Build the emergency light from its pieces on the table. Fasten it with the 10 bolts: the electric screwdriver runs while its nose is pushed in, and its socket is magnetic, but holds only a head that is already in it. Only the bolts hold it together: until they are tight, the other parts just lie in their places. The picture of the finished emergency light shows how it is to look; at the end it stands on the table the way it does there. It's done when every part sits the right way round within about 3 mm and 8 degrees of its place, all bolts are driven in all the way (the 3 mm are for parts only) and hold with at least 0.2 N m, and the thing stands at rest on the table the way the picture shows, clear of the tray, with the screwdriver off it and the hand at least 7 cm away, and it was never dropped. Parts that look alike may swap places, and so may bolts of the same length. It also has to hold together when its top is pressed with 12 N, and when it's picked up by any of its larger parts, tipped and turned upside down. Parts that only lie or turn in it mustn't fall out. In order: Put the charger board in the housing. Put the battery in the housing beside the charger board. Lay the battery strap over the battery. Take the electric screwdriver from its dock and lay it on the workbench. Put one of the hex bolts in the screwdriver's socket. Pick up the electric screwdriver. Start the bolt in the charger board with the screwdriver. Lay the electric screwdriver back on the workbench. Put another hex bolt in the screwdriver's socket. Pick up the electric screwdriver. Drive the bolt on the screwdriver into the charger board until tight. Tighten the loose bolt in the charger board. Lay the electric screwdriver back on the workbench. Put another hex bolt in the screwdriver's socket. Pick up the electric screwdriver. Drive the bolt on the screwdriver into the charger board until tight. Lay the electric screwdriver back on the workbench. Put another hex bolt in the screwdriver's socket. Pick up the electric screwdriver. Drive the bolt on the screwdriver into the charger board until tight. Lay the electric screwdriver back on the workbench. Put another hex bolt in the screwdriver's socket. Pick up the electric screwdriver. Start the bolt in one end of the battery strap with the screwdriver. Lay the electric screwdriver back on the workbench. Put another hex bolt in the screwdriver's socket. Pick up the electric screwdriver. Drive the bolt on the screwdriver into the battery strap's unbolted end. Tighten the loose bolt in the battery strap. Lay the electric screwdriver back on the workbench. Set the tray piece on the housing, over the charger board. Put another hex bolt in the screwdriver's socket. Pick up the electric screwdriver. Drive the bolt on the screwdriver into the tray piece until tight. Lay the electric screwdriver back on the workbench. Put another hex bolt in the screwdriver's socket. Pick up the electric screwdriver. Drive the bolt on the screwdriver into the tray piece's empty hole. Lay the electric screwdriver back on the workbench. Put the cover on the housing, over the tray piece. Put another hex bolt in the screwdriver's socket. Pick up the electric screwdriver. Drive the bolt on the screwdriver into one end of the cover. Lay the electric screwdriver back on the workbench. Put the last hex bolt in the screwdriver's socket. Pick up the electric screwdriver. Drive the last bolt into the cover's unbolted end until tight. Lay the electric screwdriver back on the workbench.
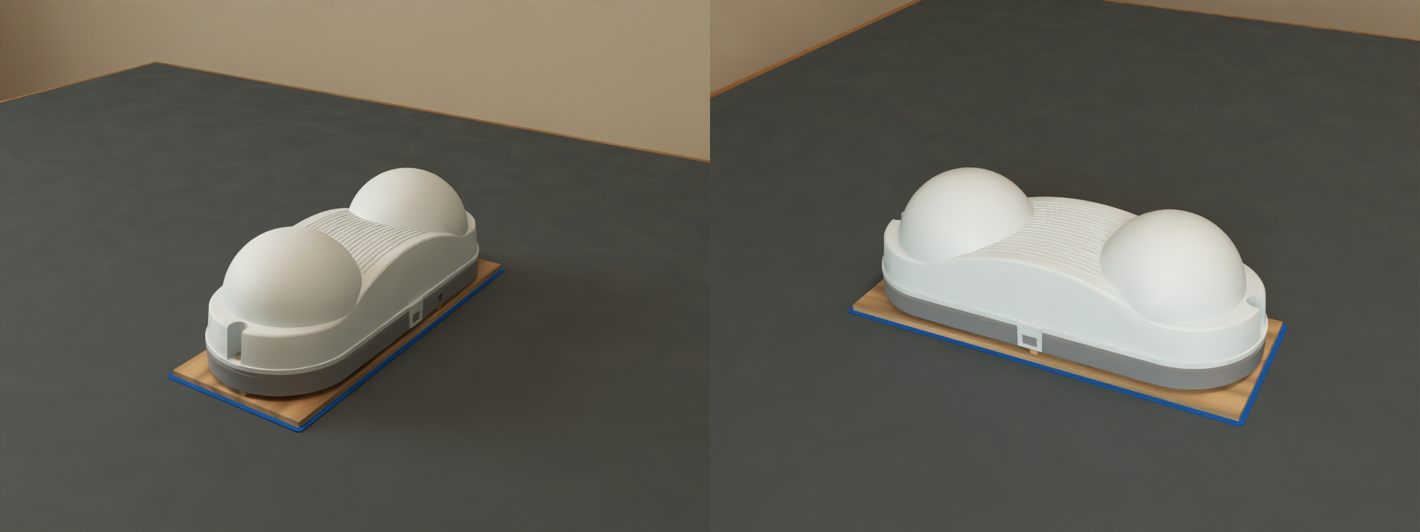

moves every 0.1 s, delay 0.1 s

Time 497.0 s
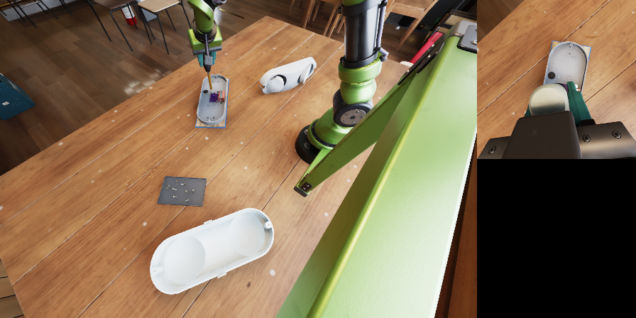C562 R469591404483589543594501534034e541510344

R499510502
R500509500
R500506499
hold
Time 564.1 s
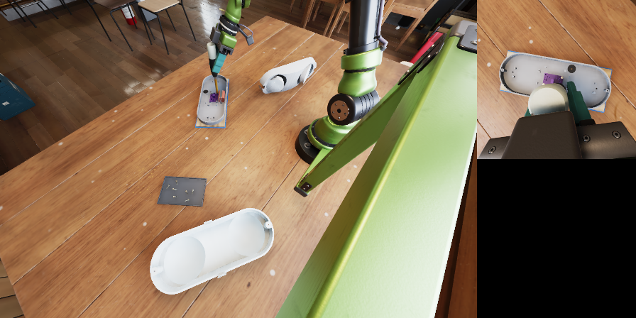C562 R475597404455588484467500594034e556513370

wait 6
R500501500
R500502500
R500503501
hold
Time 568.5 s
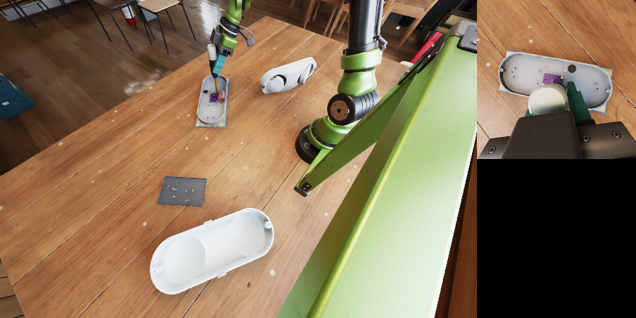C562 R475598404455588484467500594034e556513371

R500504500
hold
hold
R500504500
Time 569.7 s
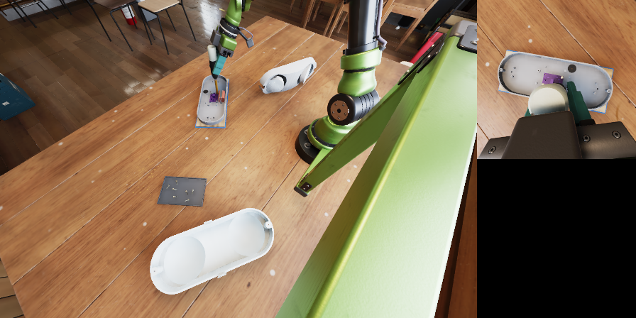C562 R475599404455588484467500594034e555513371

R500505500
hold
hold
hold
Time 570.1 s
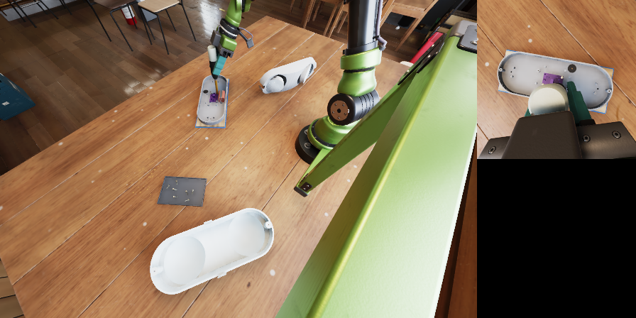C562 R475599404455588484467500594034e555513371

hold
hold
R500504500
hold
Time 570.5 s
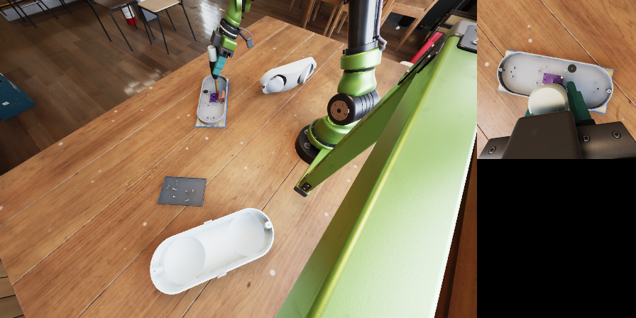C562 R475600404455588484467500594034e555513371

R500505500
hold
hold
hold
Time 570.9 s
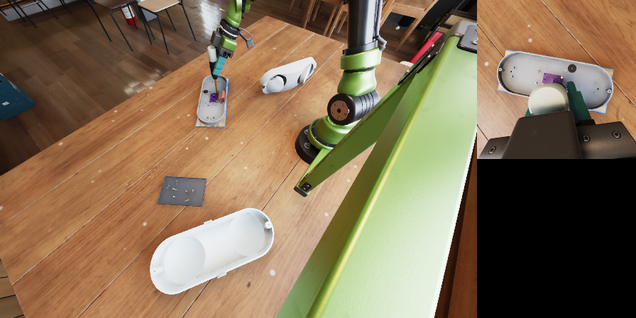C562 R475600404455588484466500594034e555513371

hold
hold
hold
R500505500
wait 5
Re503503507
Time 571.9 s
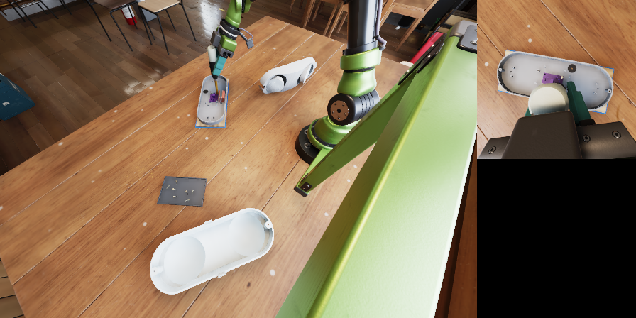C562 R475600404455588484466500594034e555513371

hold
hold
hold
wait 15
R500501500
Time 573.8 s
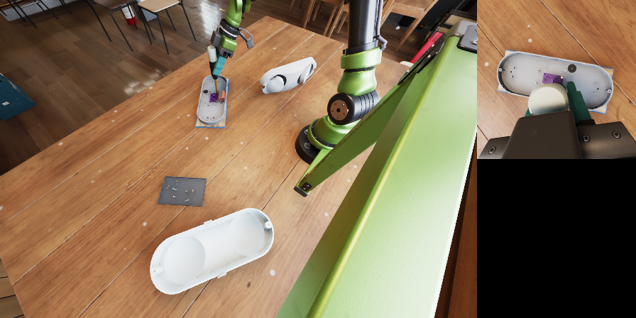C562 R475600404455588484467500594034e556514372

R500495500
R500486500500500499500
R500476498500500498500
R501473493500502496500
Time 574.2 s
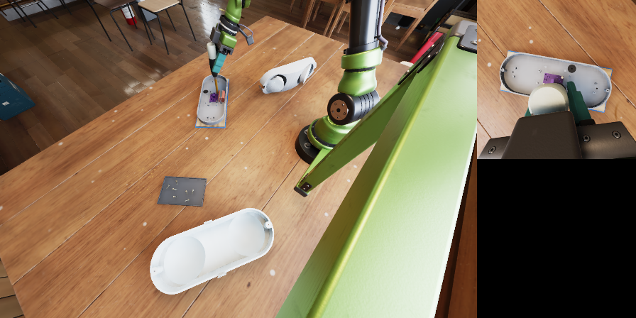C562 R475596404456588484467501594034e557513371

R502478486499504493500
R503488477498506488500
R503498468497509483500
R504505462496510480500
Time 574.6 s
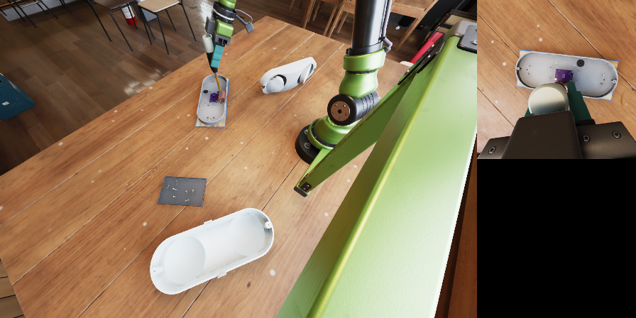C562 R476588396468594485474507596034e556510364

R505509459496511478500
R505512457496512477500
R504514455495512476500
R504514454495511477500
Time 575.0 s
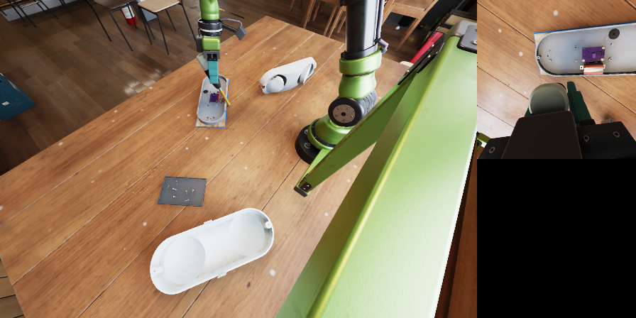C562 R478593377499598481496519598034e548510359

R505514454496511477500
R505515454496512477500
R505516454495512477500
R505516454495512477500
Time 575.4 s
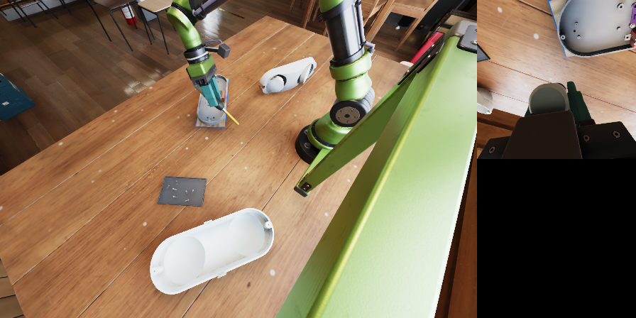C562 R480600356530591472521522595034e535516357

R504516454496512477500
R503517454496512477500
R503518455495511477500
R503518457495511478500
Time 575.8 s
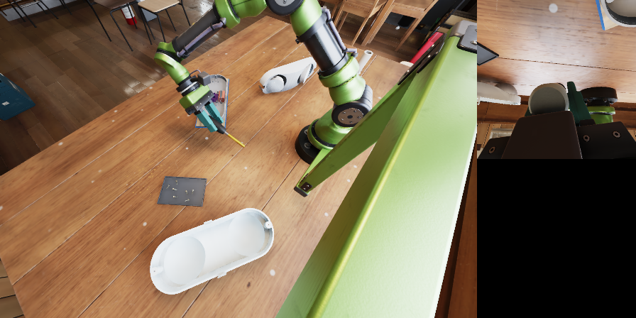C562 R482608336554574459545516588034e522527355

R502519460496511480500
R501518465497509483500
R501515471497507486500
R501515479498505490500
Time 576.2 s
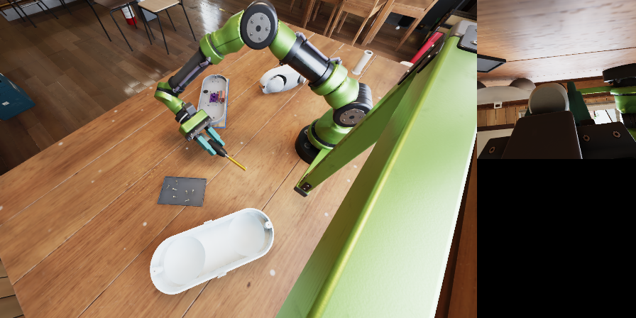C562 R483616319566553447561504579034e511540352

R500518488499504494500
R499519494499502497500
R500520498
R500518499500500500500
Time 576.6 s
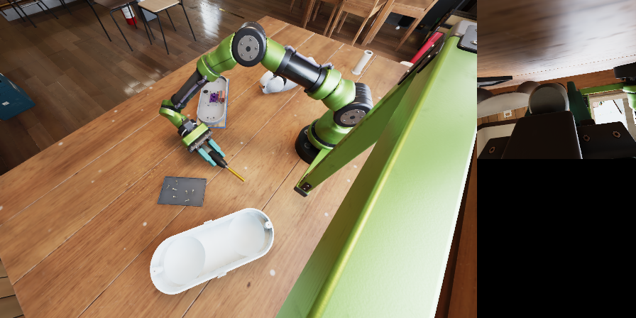C562 R483624314568546443564501577034e506549350

R500514500
R500509500
R500506501
R500506501500500500500
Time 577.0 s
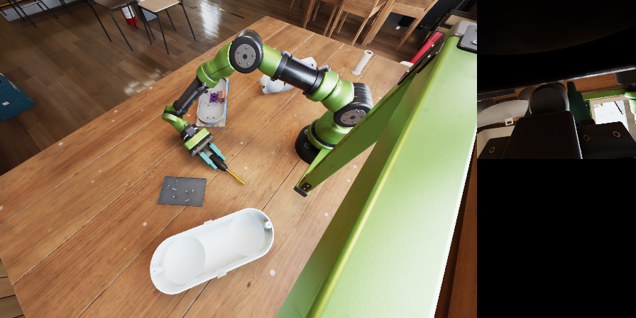C562 R483629314568546443565500576034e504553350

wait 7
R500507501500500500514
hold
hold
hold
hold
hold
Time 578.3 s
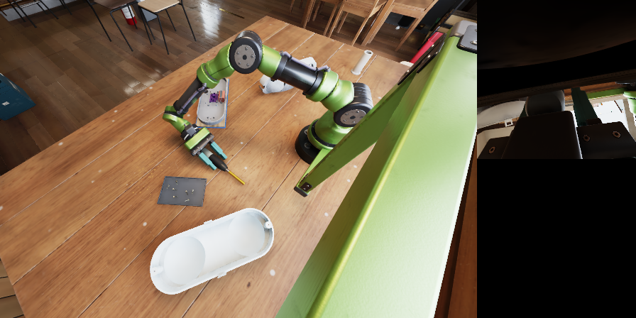C562 R484629315568546443564499577045e504553350

hold
hold
hold
hold
